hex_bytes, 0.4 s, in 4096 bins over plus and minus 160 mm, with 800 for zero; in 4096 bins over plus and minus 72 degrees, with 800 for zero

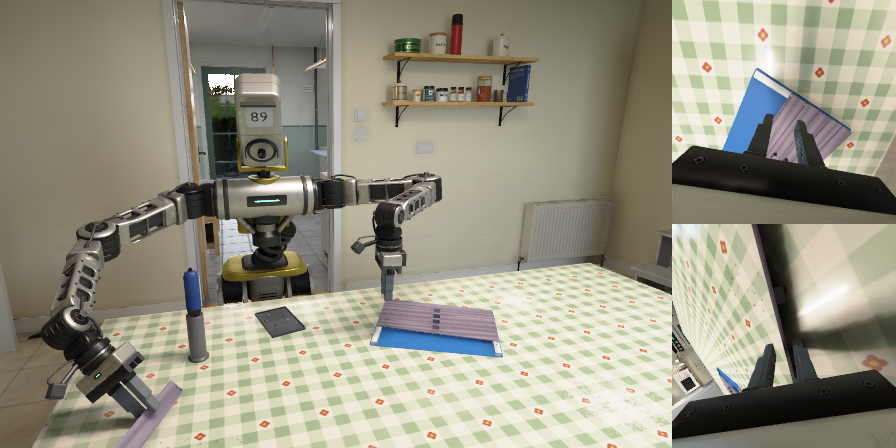R -356 525 653, 64 76 -8, -76 65 9, 25. L 131 443 990, 0 100 0, -8 0 100, 31. Base. Camera 554, 0 25 97, 100 0 0

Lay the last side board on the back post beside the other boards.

7F77F083D7F57F8804FFF800800800800800800B8E800800800
